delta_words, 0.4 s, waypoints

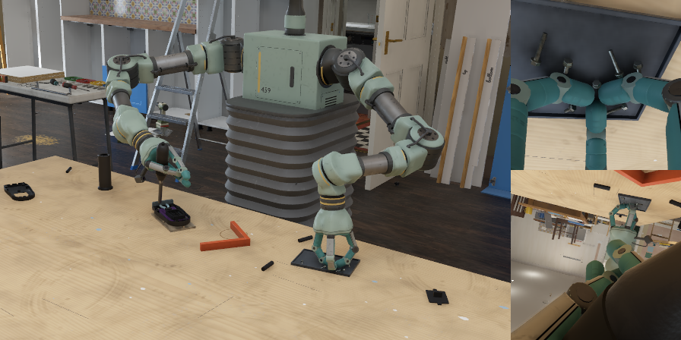R -180 534 1662, 66 43 -62, 74 -23 63, 24, tips 0 26 136, 13 13 155, -14 8 155. L 209 687 1475, 7 99 -11, 96 -3 27, 6, tips 0 11 132, 9 -5 131, -10 -6 132. Base. Camera 689, 1 29 96, 100 -3 0

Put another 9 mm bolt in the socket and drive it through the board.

R right 0 tipaway 0 open 3t504509492i500496500m501495498 L down 3 tipaway 0 close 6t500494497i494503496m508504494 B500500500
